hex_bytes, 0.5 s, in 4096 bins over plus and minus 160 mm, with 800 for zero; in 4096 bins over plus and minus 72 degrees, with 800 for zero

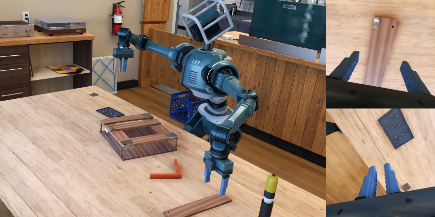R -191 553 2014, -1 100 0, -90 -1 -43, 16. L 250 724 1132, 0 100 0, 52 -1 -85, 80. Base. Camera 803, 3 36 93, 100 -8 0

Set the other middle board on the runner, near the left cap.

800800800800800800DAB8587F6AA78008007F1458800800800
